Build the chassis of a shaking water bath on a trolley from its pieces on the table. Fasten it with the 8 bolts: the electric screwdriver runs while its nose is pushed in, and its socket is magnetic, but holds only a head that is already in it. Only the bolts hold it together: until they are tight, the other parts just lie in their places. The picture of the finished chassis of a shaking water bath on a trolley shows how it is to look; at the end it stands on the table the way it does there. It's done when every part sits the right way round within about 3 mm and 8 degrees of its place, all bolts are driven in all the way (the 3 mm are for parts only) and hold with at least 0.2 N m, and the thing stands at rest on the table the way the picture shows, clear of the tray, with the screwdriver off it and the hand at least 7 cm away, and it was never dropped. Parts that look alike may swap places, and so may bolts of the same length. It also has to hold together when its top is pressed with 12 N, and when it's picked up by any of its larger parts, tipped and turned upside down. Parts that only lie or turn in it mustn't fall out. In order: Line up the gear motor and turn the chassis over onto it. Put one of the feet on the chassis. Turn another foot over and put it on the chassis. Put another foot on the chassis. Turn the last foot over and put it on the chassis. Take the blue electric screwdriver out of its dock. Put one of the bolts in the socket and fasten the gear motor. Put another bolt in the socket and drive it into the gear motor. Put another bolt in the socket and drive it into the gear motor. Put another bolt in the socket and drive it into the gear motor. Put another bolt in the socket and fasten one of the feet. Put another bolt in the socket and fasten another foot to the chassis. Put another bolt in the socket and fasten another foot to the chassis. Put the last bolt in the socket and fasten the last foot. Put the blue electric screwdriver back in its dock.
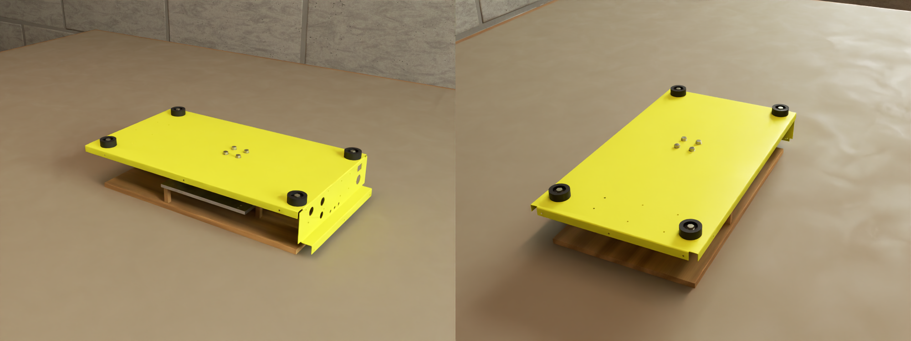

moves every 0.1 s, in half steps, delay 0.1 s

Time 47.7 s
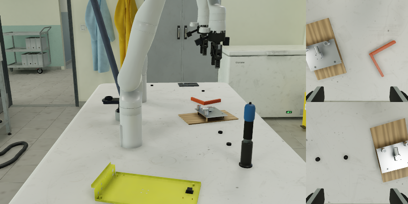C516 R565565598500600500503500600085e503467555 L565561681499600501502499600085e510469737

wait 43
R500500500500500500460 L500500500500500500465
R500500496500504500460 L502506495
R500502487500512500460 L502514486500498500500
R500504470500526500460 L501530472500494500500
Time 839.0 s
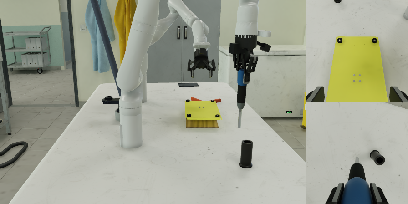C516 R576564524499600500523500403036e505468548 L561587653493573432401500510085e535497772

R508494424
R507494440499498498500
R504496460
R502494478
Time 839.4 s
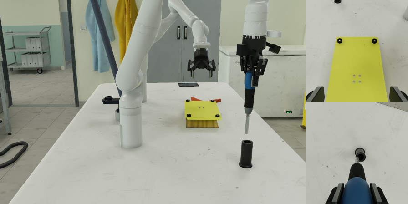C516 R578563509500600500524500403036e509470543 L561587653493573432401500510085e535497772

R501496493498500501500
hold
hold
hold
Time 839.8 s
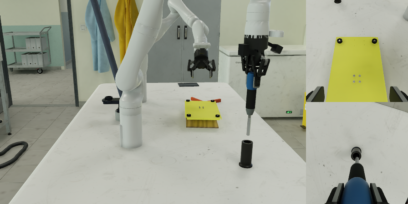C516 R578563508499600499524500403036e509471543 L561587653493573432401499510085e535497772

hold
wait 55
R500500500
R501506502
R500522504
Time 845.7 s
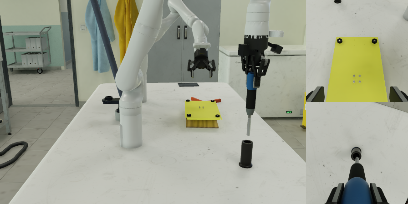C516 R578563508499600499524499403036e509471543 L561587653493573432401499510085e535497772

R500542504
R499556503
R499558503
R499558503
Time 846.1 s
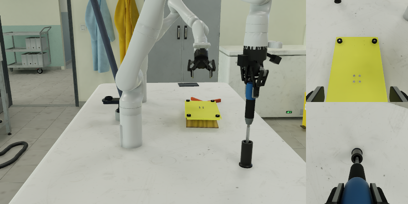C516 R578575509499600499524500403036e511471542 L561587653493573432401499510085e535497772

R500562500
R499558498
R496542497
R499526498
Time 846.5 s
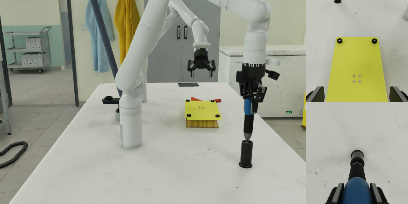C516 R578587508499600499524500403036e515473541 L561587653493573432401499510085e535497772

R500520500
R501512502
R501504502
R500500500
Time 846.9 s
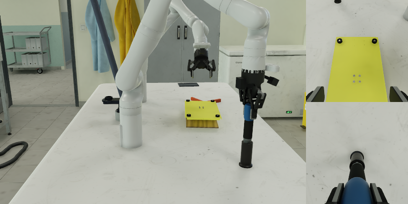C516 R578590509499600499524499403036e516474540 L561587653493573432401499510085e535497772

R500500500502500499521
R500500500
R498500501
hold
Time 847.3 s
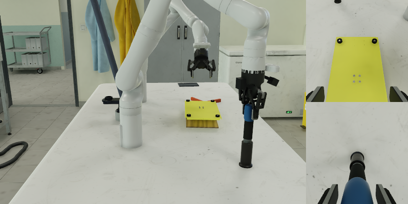C516 R578590509500600500524500403057e516474540 L561587653493573432401499510085e535497772

hold
hold
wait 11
R502494499
R502484499
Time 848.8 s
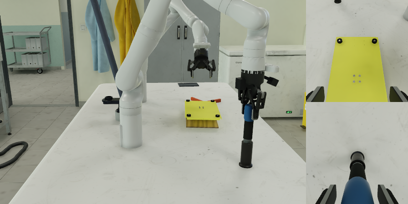C516 R578590509500600500524500403058e516474540 L561587653493573432401499510085e535497772

R502470499
R499458498
R501442497
R501434497
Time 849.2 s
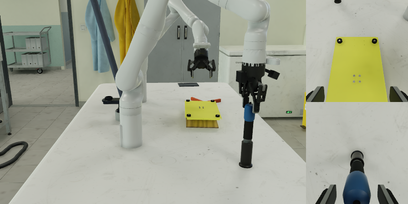C516 R578581508500600500524500403058e513472541 L561587653493573432401499510085e535497772

R500436500
R498448501
R501464502
R503478501
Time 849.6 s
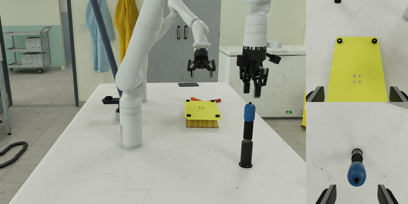C516 R578570508500600500524500403058e510471543 L561587653493573432401499510085e535497772

R501490502
hold
hold
hold
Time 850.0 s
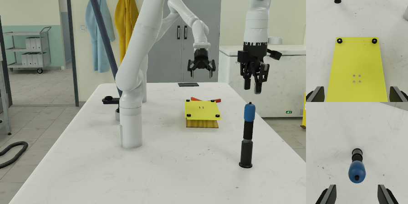C516 R578568509500600500524500403058e510471543 L561587653493573432401499510085e535497772

hold
hold
hold
hold
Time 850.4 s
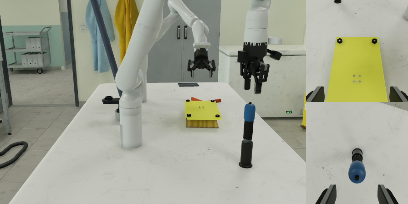C516 R578568509500600500524500403058e510471543 L561587653493573432401499510085e535497772

hold
hold
hold
hold
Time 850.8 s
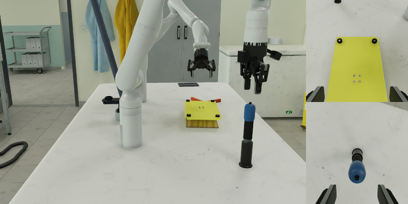C516 R578568509500600500524500403058e510471543 L561587653493573432401499510085e535497772

done
